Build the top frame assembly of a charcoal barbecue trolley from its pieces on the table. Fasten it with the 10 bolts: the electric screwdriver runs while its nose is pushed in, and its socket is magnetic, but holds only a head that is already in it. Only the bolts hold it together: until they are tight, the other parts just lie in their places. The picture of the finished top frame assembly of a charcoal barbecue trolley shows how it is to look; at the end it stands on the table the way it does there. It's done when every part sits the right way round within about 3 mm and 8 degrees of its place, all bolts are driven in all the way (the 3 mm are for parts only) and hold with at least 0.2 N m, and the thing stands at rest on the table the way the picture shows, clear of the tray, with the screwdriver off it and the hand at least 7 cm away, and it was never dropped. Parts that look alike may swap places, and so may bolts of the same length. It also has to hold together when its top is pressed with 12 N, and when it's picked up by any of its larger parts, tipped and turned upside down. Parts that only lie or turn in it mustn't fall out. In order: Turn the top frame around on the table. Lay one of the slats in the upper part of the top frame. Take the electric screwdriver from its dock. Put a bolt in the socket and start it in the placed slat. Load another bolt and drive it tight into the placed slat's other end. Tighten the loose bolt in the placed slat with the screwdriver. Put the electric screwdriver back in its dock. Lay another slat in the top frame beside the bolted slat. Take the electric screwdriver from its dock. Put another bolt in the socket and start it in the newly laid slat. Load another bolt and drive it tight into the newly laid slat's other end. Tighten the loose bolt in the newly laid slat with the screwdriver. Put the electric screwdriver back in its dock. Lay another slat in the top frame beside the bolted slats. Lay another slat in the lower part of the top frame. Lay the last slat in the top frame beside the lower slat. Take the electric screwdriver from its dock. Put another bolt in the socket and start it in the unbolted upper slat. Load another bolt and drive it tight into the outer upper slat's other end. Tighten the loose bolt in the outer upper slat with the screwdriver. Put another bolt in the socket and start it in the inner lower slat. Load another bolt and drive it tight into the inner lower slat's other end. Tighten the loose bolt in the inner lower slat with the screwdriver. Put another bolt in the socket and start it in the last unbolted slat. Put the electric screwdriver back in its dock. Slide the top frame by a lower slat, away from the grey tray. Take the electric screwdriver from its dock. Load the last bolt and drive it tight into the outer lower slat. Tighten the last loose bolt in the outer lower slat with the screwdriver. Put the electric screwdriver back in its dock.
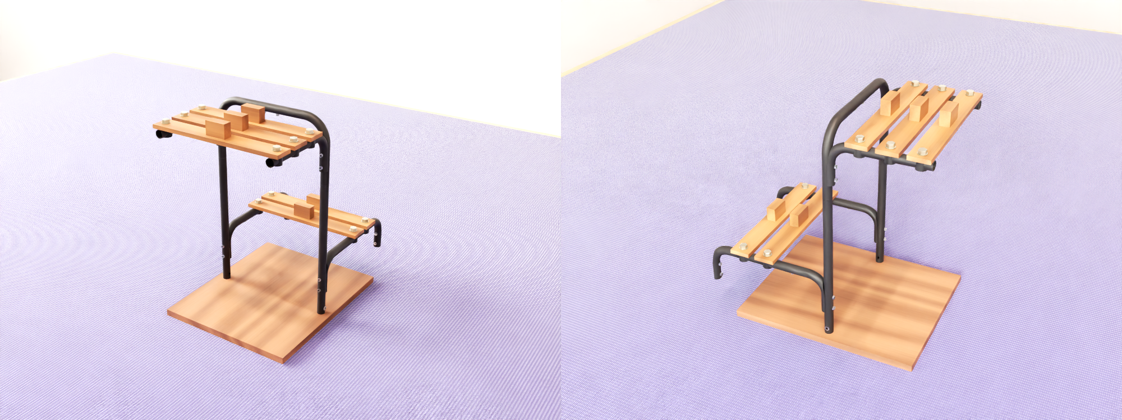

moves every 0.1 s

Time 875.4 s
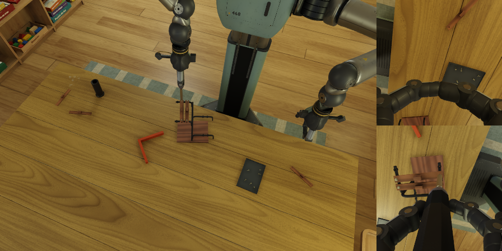C558 R495701433499600498503502600021t500478644i523578645m500517645r477578645e449602485 L616718377500600500480500402000t500507628i523419644m500496630r477420644e679633408

hold
R500500502
hold
R500500501
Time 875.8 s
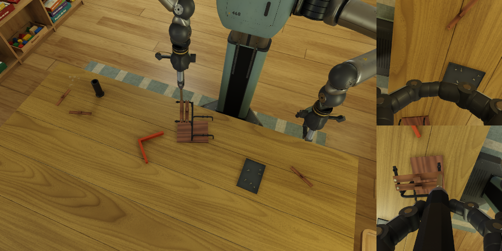C558 R495702433499600498503502600021t500478644i523578645m500517645r477578645e449602485 L616718377500600500480500402000t500507628i523419644m500496630r477420644e679633408

R500500501
hold
hold
hold
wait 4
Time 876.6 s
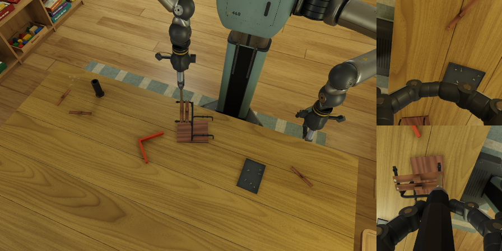C558 R495702433499600498503502600021t500478644i523578645m500517645r477578645e449602485 L616718377500600500480500402000t500507628i523419644m500496630r477420644e679633408

hold
hold
hold
hold
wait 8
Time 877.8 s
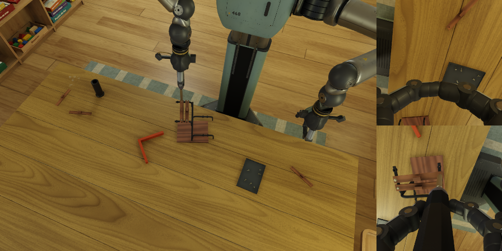C558 R495702433499600498503502600021t500478644i523578645m500517645r477578645e449602485 L616718377500600500480500402000t500507628i523419644m500496630r477420644e679633408

R501498501
R502498501
hold
R501499501
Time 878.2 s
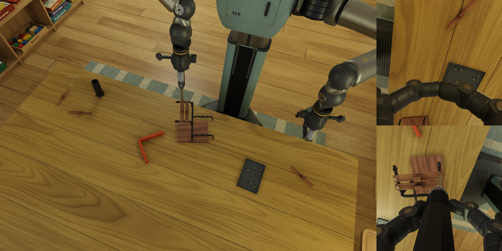C558 R495702433499600498503502600021t500478644i523578645m500517645r477578645e449602485 L616718377500600500480500402000t500507628i523419644m500496630r477420644e679633408

R501500501
R500501502
hold
R499500501
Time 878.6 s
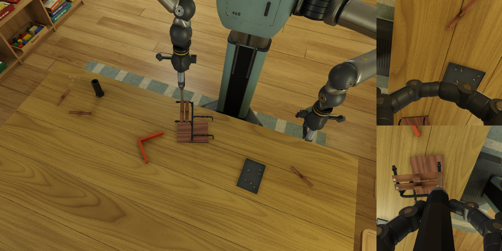C558 R495703433499600498503502600021t500478644i523578645m500517645r477578645e449603484 L616718377500600500480500402000t500507628i523419644m500496630r477420644e679633408

R500500501
hold
hold
hold
hold
L500499501
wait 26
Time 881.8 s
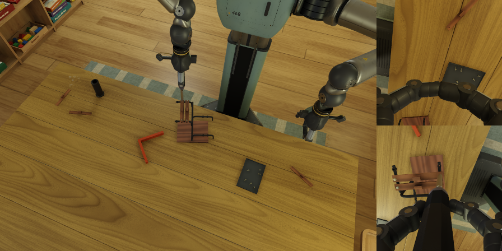C558 R495703433499600498503502600021t500478644i523578645m500517645r477578645e449603484 L616718377500600500480500402000t500507628i523419644m500496630r477420644e679633408

hold
hold
R499499501
R499497501
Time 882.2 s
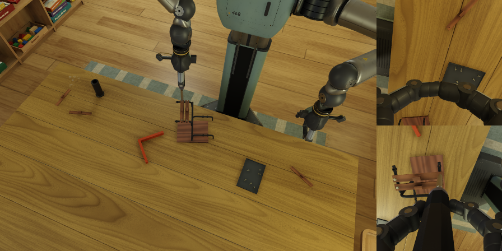C558 R495703433499600498503502600021t500478644i523578645m500517645r477578645e449603484 L616718377500600500480500402000t500507628i523419644m500496630r477420644e679633408

R500496502
R501497501
R501499501
R501501501
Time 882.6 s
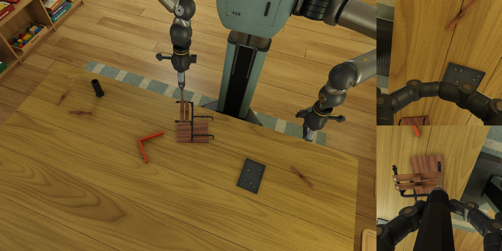C558 R496702433499600498503502600021t500478644i523578645m500517645r477578645e449603484 L616718377500600500480500402000t500507628i523419644m500496630r477420644e679633408

R501501501
R500500501
hold
hold
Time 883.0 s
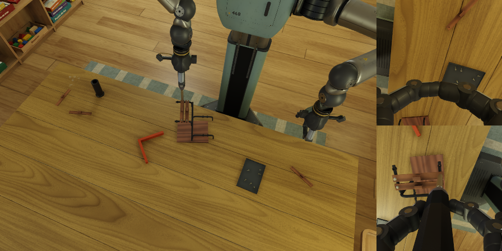C558 R496703433499600498503502600021t500478644i523578645m500517645r477578645e449603484 L616718377500600500480500402000t500507628i523419644m500496630r477420644e679633408

hold
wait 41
R500501502
R500502501
R499503501
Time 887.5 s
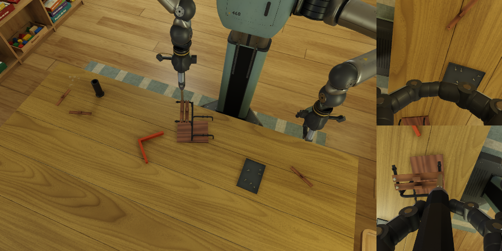C558 R496703433499600498503502600021t500478644i523578645m500517645r477578645e449603484 L616718377500600500480500402000t500507628i523419644m500496630r477420644e679633408

R499504501
R499504502
hold
R500503502
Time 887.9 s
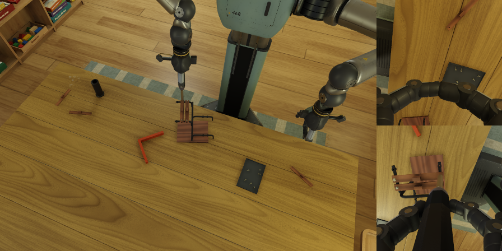C558 R496704433499600498503502600021t500478644i523578645m500517645r477578645e449603484 L616718377500600500480500402000t500507628i523419644m500496630r477420644e679633408

hold
hold
hold
hold
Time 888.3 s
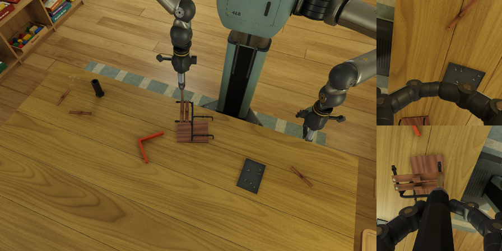C558 R496704433499600498503502600021t500478644i523578645m500517645r477578645e449604484 L616718377500600500480500402000t500507628i523419644m500496630r477420644e679633408

hold
hold
hold
hold
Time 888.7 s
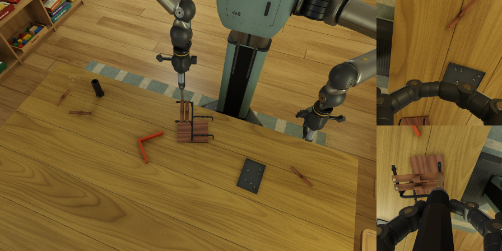C558 R496704433499600498503502600021t500478644i523578645m500517645r477578645e449604483 L616718377500600500480500402000t500507628i523419644m500496630r477420644e679633408

hold
R499499502
R499498502
Re502497499
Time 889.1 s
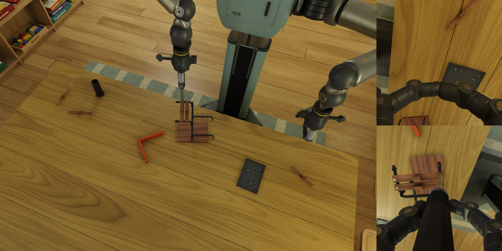C558 R496703433499600498503502600021t500478644i523578645m500517645r477578645e449603484 L616718377500600500480500402000t500507628i523419644m500496630r477420644e679633408

R500500502
hold
hold
hold
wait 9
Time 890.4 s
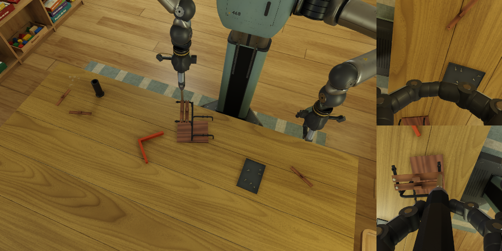C558 R496703433499600498503502600021t500478644i523578645m500517645r477578645e449602484 L616718377500600500480500402000t500507628i523419644m500496630r477420644e679633408

hold
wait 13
R499502502499500499500
R498505504498500498500
R496507505497500498500
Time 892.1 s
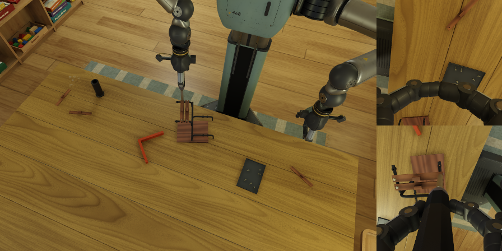C558 R495704433500600496503504600021t500478644i523578645m500517645r477578645e448603485 L616718377500600500480500402000t500507628i523419644m500496630r477420644e679633408

R496509505497500497500
R496511505497500497500
R497514504497500497500m500471486
R498515503498500498500
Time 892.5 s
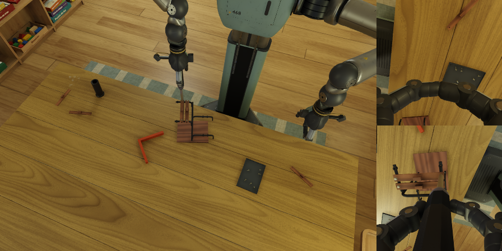C558 R494705435504599490503509600021t500479644i523578645m500518645r477578645e444606491 L616718377500600500480500402000t500507628i523419644m500496630r477420644e679633408

hold
R499515501500500499500
hold
hold
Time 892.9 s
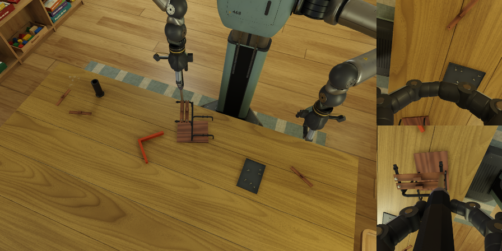C558 R494705434504599490503510599021t500479643i523578645m500518645r477578645e443607491 L616718377500600500480500402000t500507628i523419644m500496630r477420644e678633408

R500515502
hold
R500515502
hold
